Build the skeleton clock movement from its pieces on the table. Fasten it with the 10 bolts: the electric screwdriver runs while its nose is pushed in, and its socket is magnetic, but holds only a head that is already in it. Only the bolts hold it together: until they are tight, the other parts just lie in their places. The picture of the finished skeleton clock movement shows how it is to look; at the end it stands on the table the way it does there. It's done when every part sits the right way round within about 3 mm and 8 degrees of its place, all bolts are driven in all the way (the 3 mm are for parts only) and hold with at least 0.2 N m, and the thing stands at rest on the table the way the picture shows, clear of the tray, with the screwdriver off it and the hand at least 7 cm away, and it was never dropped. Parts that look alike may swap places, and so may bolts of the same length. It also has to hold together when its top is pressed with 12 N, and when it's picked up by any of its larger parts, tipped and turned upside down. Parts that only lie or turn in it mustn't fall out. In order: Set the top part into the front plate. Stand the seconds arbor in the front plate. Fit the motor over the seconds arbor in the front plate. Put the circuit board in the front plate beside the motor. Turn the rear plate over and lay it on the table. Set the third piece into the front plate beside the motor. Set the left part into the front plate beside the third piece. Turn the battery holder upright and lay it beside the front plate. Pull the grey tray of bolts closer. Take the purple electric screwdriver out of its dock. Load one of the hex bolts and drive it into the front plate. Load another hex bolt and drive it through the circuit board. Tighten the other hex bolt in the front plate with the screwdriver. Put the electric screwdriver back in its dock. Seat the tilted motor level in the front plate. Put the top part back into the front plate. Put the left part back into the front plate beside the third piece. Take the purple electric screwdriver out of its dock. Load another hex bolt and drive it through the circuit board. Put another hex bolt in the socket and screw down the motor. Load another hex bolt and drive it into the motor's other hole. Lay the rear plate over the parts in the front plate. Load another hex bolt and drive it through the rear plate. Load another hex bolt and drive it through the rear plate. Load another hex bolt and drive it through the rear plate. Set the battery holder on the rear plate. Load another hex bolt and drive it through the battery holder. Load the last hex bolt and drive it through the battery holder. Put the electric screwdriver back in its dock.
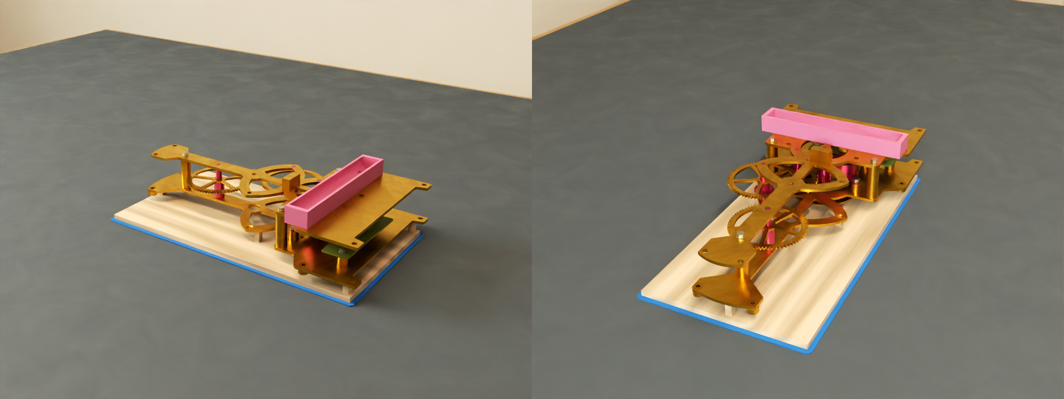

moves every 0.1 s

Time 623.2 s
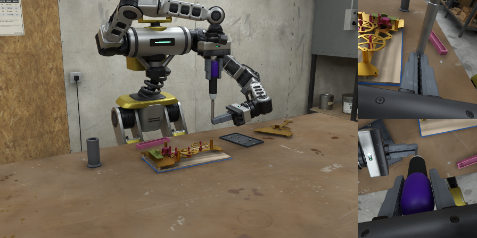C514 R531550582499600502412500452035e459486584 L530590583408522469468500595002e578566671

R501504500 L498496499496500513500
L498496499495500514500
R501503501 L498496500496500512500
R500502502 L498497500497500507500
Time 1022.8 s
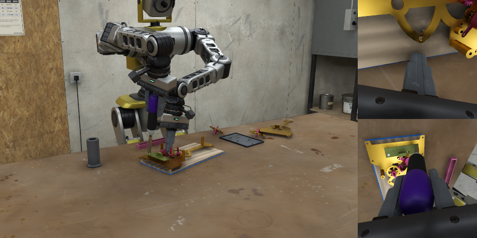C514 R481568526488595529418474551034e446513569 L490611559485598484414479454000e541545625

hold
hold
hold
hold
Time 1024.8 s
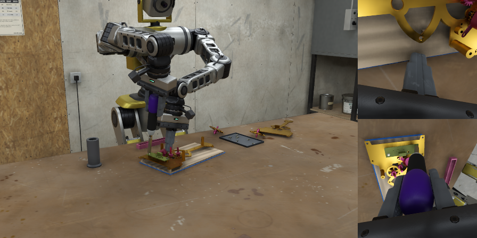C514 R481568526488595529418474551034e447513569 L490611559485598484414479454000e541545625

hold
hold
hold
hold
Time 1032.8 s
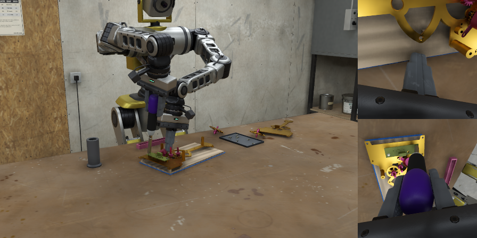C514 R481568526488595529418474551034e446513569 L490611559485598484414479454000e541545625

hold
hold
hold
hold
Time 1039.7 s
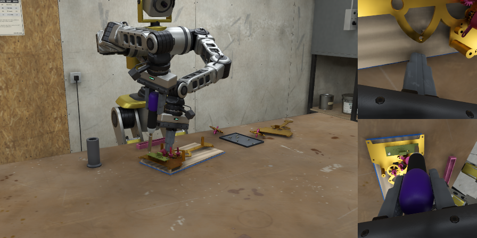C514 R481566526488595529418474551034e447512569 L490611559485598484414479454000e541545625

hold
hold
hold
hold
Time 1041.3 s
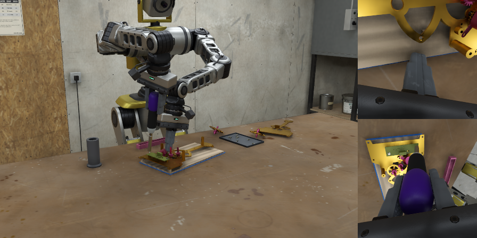C514 R481566526488595529418474551034e447512569 L490611559485598484414479454000e541545625

hold
hold
hold
hold
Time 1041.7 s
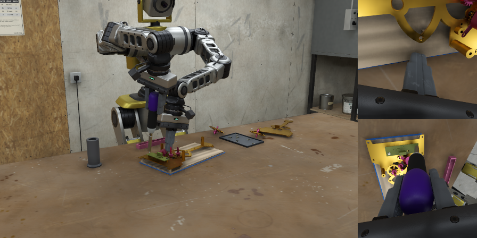C514 R481566526488595529418474551034e447512569 L490611559485598484414479454000e541545625

hold
R500498498500500500500
R498491499498500499500
R494484500496501497500
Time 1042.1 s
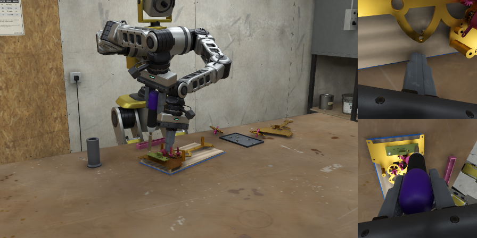C514 R481564526489595528418475551034e445510569 L490611559485598484414479454000e541545625

R490481503493501496500
R488482506492501495500e454472501
R487483507492501495500
R487483507493501495500
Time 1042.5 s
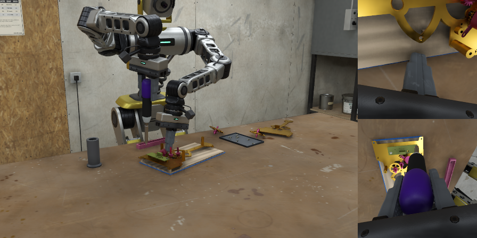C514 R476556529496599516417488555034e426499569 L490611559485598484414479454000e541545625

R488484506493501495500
R489486506493501496500
R491490504495500497500
R494493502497500498500
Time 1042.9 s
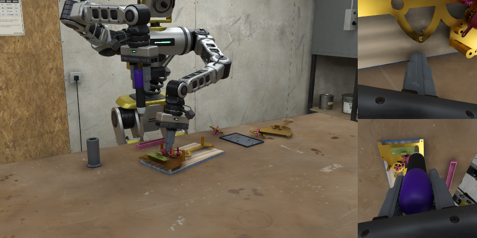C514 R471550532502600505417499556034e412494572 L490611559485598484414479454000e541545625

R498497501
hold
hold
hold
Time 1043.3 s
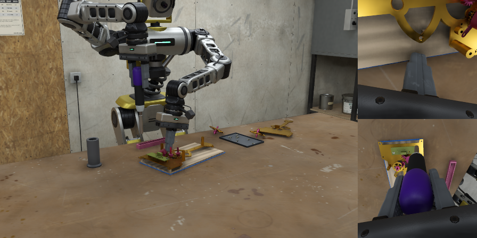C514 R470549533503600504417500556034e410494573 L490611559485598484414479454000e541545625

hold
hold
L502518502
L502516502
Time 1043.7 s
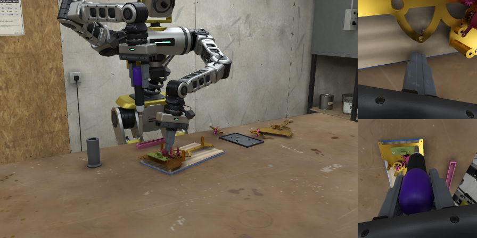C514 R470549533503600504417500556034e410494573 L490611559485598484414479454000e541545625

L501513501
L501510501
L500507500
L500504500
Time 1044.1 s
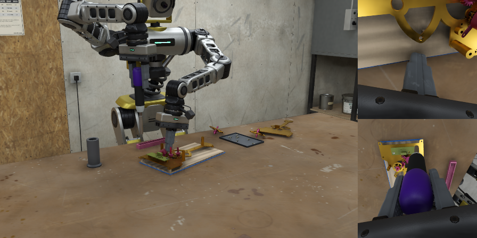C514 R470549532503600504417500556034e410494573 L490611559486598485414480454000e540545625

L500500499
L499498499
L499495499
L500494500
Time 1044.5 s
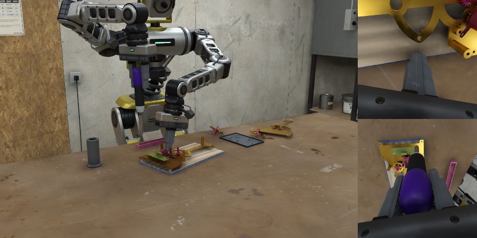C514 R470549532503600504417500556034e410494573 L490610559486598485414480453000e540544625

L501494500
L500493500
L500492500
L500491501
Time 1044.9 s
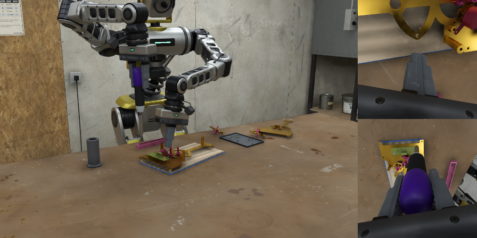C514 R470549532503600504417500556034e410494573 L490607559486598485414480453000e541542624

L500490501
L500490500
L499492500
L500495500
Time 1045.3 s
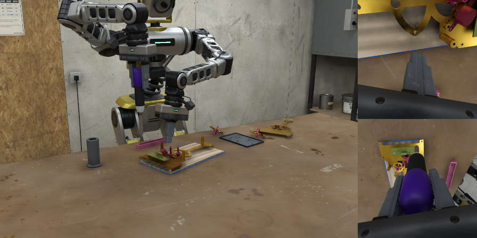C514 R470549532503600504417500556034e410494573 L490602559486598485414480453000e542540624

hold
L500500500
hold
hold
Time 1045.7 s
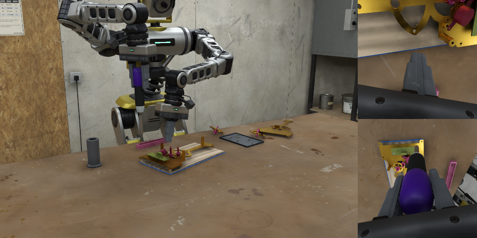C514 R470549532503600504417500556034e410494573 L490602559486598485414480453000e542540624

hold
hold
hold
hold
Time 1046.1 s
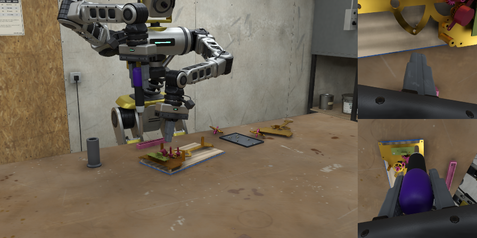C514 R470549532503600504417500556034e410494573 L490602559486598485414480453000e542540624

hold
hold
hold
hold
hold
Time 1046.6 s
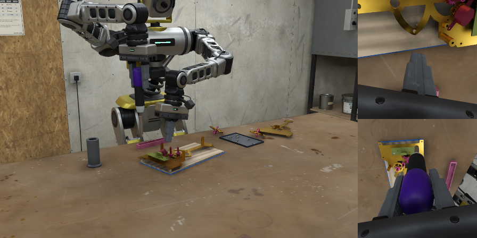C514 R470549532503600504417500556034e410494573 L490602559486598485414480453000e542540624

hold
hold
hold
hold
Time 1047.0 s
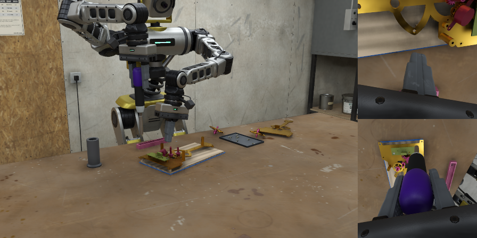C514 R470549532503600504417500556034e410494573 L490602559486598485414480453000e542540624

hold
hold
hold
hold
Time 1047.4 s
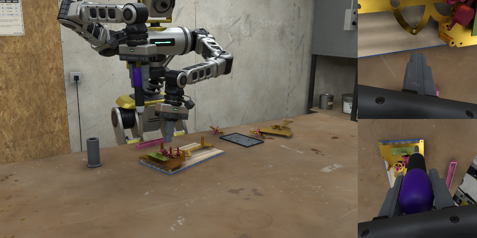C514 R470549532503600504417500556034e410494573 L490602559486598485414480453000e542540624

hold
hold
hold
hold
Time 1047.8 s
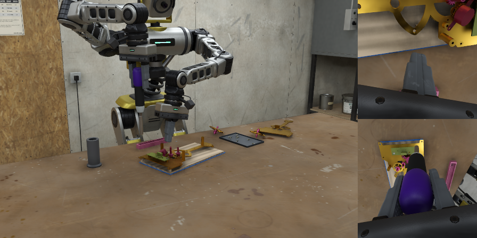C514 R470549532503600504417500556034e410494573 L490602559486598485414480453000e542540624

hold
hold
hold
hold
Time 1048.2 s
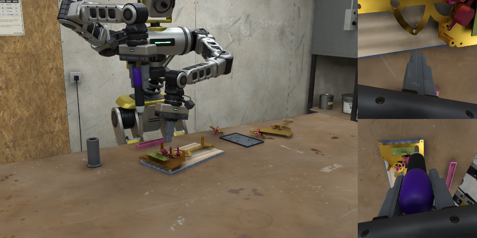C514 R470549532503600504417500556034e410494573 L490602559486598485414480453000e542540624

hold
hold
hold
hold
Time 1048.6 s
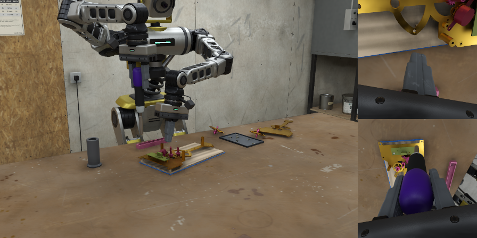C514 R470549532503600504417500556034e410494573 L490602559486598485414480453000e542540624

hold
hold
hold
hold
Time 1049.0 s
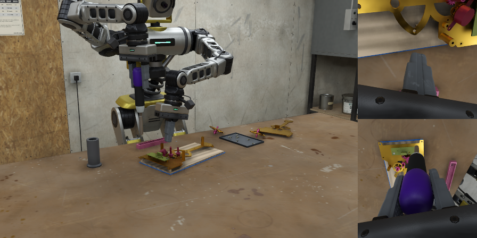C514 R470549532503600504417500556034e410494573 L490602559486598485414480453000e542540624

hold
hold
hold
hold
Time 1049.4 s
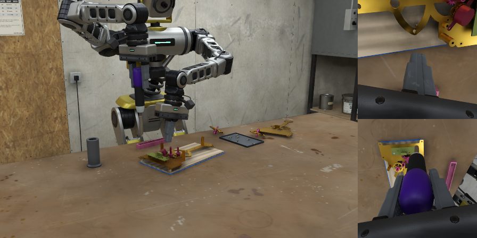C514 R470549532503600504417500556034e410494573 L490602559486598485414480453000e542540624

hold
hold
hold
hold
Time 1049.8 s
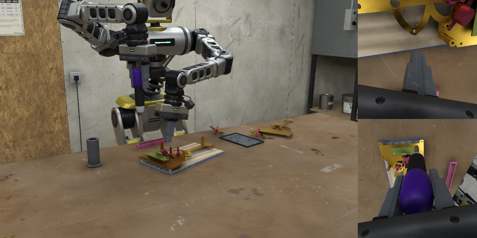C514 R470549532503600504417500556034e410494573 L490602559486598485414480453000e542540624

hold
hold
hold
hold
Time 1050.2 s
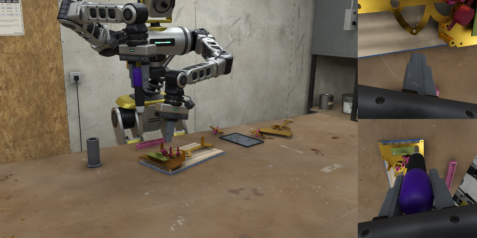C514 R470549532503600504417500556034e410494573 L490602559486598485414480453000e542540624

hold
R503493503500498500500 L504499502497504501500
R509483507500496500500 L512497506494511504500
R519480515499491500500 L520494510491518506500
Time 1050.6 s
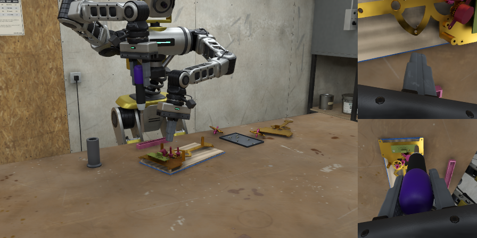C514 R472546533503600504416500554034e411492573 L492601560482597482411476461000e548541626

R528486523499486500500 L524492512488523507500
R533492527500483500500 L525492513487525508500
R535494529500482500500 L526492513487526509500
R535495529500482500500e524491501 L525492513487526508500
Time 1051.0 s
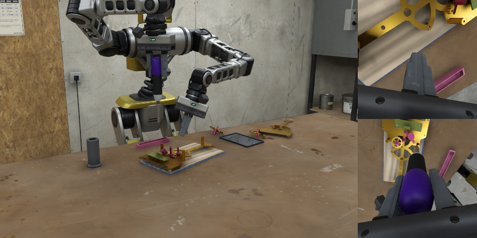C514 R485542544502600504405500532034e419489573 L503598566463589474407462500000e567544637

R534495529500482500500 L525493514486525508500
R534496528500482500500 L525493514485525508500
R534497528500482500500 L526493514483524507500
R534495528500482500500 L526491513481522507500
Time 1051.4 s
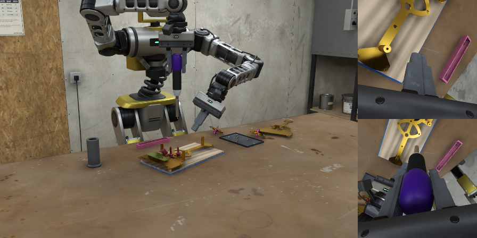C514 R500541557500600504400500505034e430487574 L514595572444578472420458542000e578548651

R533494529500482500500 L527490513479520507500
R533494529500482500500 L527491514477519506500
R534495528500482500500 L526492514476518506500
R534495528500482499500 L525492514477518506500
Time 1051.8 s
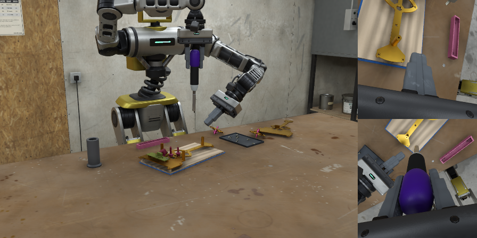C514 R515539569499600504402500478034e444486577 L526591578428561467440471575000e584553666

R533495528500483499500 L525491514477518506500
R530498526500484500500 L522491512478517505500
R527503522500487500500 L518493510481514505500
R519508514500491500500 L509497506486511503500
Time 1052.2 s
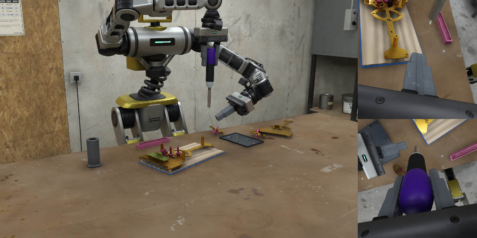C514 R528538581498600504410500456034e457487582 L535587583416545469462493592000e584558672

R509513507 L496503501492506502500
R502512502 L490505498497503501500
L493504498
hold
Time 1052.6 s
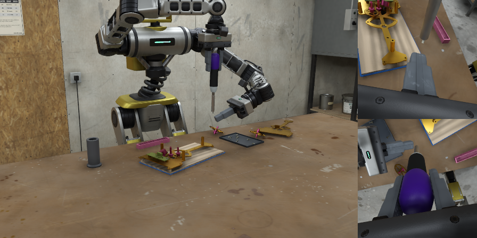C514 R531543582498600504412500452034e460489582 L534588583413541471468500595000e582560671

R500499500500499500500
hold
hold
hold
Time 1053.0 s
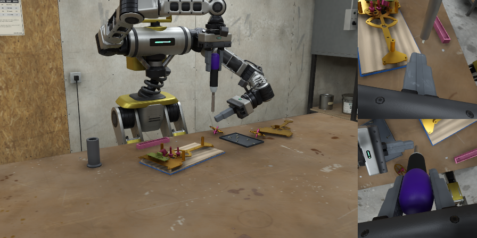C514 R531543582498600504412500452034e460490582 L533588583414541471468500595000e582560671

hold
hold
hold
hold
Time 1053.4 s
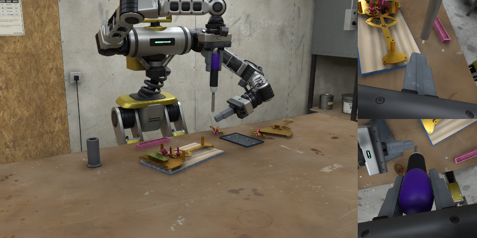C514 R531543582498600504412500452034e460490582 L533588583414541471468500595000e582560671

hold
hold
hold
hold
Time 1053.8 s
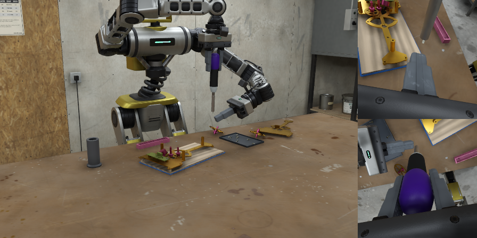C514 R531543582498600504412500452034e460490582 L534588583414541471468500595000e582560671

hold
hold
hold
hold
